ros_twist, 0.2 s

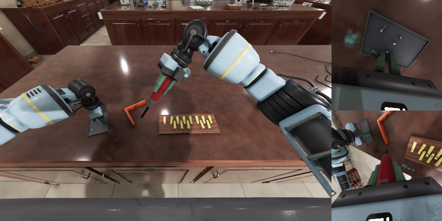R 552 20 222, -22 55 -81, 30 -75 -59, 33. L 550 328 15, 0 0 -100, 88 47 0, 11. Base. Head 0 50. Camera 203 0 511, 64 0 -77, 0 -100 0

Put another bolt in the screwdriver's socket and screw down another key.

right_twist: {linear: {x: 0.000, y: 0.000, z: 0.000}, angular: {x: 0.00, y: 0.00, z: 0.00}}
right_gripper: {position: 0.000}
left_twist: {linear: {x: 0.000, y: 0.000, z: 0.000}, angular: {x: 0.00, y: 0.00, z: 0.00}}
left_gripper: {position: 0.000}
cmd_vel: {linear: {x: 0.000, y: 0.000}, angular: {z: 0.00}}
head: {pan: 0.00, tilt: 0.00}
